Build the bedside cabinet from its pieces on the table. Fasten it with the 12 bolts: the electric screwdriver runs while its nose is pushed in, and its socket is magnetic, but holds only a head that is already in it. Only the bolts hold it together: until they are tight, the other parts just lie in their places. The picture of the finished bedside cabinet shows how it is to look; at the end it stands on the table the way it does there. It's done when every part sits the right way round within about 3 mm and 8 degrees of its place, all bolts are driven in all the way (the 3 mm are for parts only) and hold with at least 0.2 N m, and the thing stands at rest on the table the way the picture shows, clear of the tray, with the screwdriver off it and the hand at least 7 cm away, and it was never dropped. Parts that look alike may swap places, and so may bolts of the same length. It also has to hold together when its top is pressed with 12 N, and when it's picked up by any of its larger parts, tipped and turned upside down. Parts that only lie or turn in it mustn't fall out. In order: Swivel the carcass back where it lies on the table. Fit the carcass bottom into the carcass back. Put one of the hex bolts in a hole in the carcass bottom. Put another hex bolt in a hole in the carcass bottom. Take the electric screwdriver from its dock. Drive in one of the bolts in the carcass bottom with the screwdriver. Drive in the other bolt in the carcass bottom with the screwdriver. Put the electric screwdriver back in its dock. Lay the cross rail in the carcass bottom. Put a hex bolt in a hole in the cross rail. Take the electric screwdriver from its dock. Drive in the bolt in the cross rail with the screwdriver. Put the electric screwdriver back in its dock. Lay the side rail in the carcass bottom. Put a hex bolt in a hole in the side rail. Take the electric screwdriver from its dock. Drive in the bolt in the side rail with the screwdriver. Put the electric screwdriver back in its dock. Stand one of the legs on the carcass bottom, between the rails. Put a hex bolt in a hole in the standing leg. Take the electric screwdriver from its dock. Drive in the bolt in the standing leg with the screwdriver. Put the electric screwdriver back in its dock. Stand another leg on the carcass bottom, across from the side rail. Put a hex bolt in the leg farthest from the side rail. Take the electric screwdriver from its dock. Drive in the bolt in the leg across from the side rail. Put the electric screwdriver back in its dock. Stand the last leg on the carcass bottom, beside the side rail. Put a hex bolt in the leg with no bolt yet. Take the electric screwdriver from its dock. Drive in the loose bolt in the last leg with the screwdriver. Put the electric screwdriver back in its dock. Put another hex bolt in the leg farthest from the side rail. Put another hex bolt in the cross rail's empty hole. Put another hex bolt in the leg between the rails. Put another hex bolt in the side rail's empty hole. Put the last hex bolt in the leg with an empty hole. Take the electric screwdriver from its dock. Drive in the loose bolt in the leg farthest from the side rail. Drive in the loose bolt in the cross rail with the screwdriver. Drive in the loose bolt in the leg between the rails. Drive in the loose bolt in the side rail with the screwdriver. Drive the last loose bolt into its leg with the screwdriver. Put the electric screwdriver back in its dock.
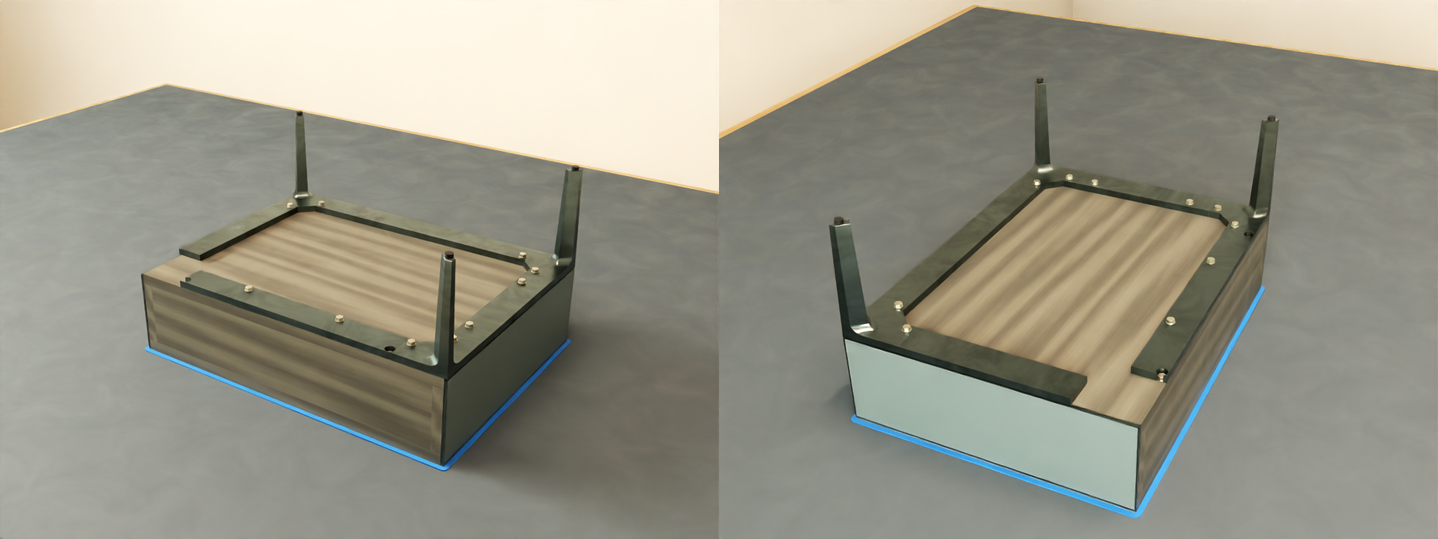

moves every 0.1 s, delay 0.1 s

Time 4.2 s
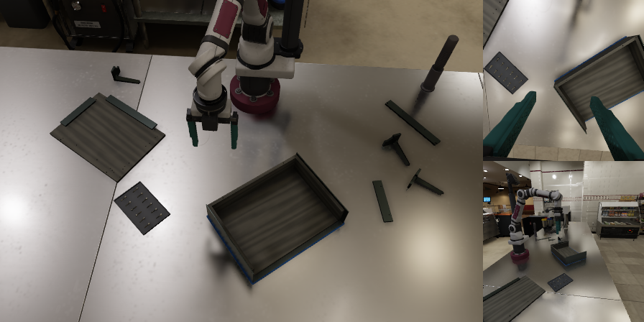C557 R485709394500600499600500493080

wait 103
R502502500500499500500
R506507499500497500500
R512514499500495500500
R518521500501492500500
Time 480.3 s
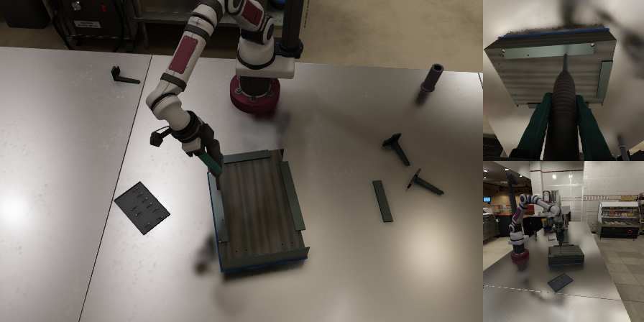C557 R488726390542591498500502600032

hold
hold
hold
hold
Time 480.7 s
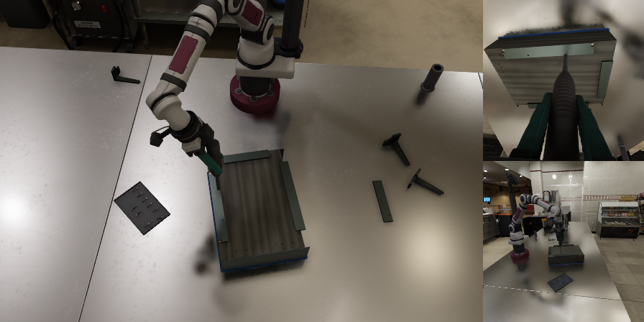C557 R488726390542591498500502600032

hold
hold
hold
hold
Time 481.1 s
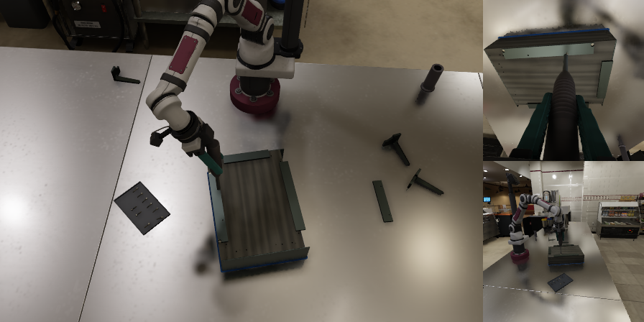C557 R488726390542591498500502600032

hold
hold
hold
hold
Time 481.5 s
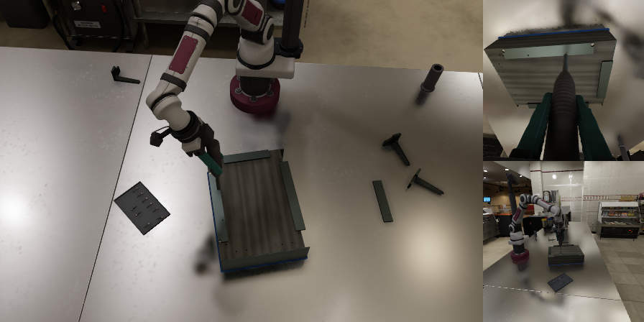C557 R488726390542591498500502600032

hold
hold
hold
hold
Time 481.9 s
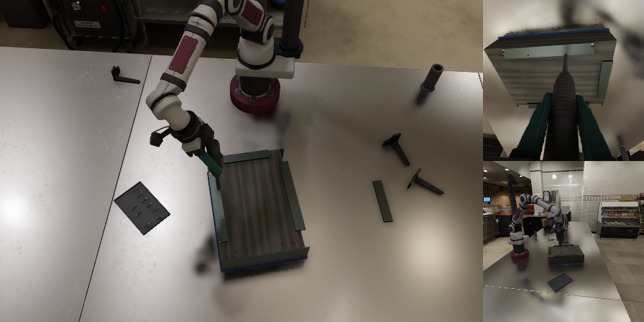C557 R488726390542591498500502600032

hold
hold
hold
hold
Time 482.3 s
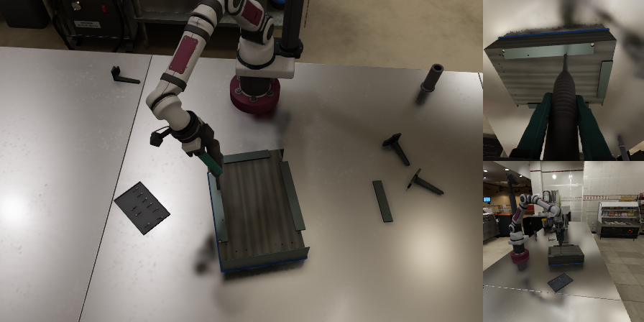C557 R488726390542591498500502600032

hold
hold
hold
hold
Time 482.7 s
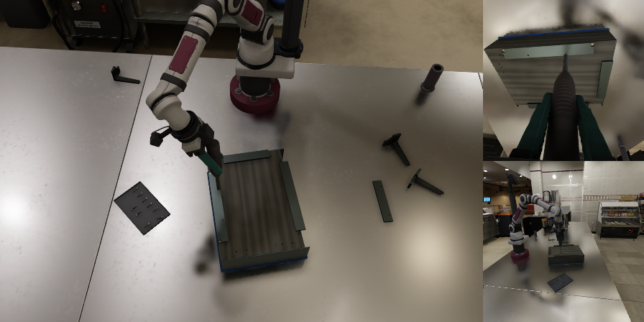C557 R488726390542591498500502600032

hold
hold
hold
R501504502
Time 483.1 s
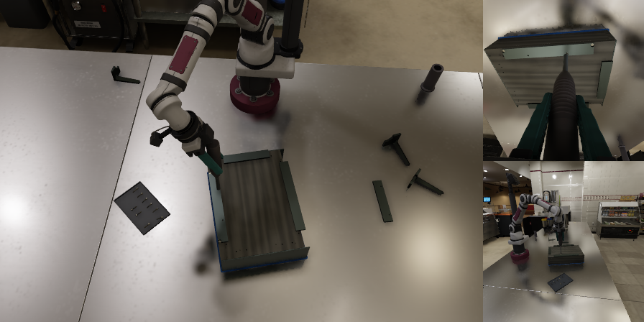C557 R488726390541591498500502600032

hold
hold
hold
hold
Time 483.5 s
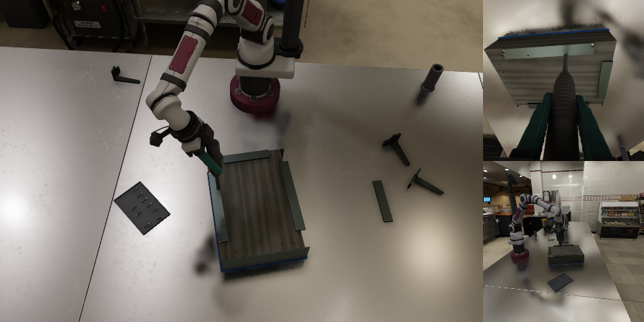C557 R488726390542591498500502600032

hold
hold
hold
hold
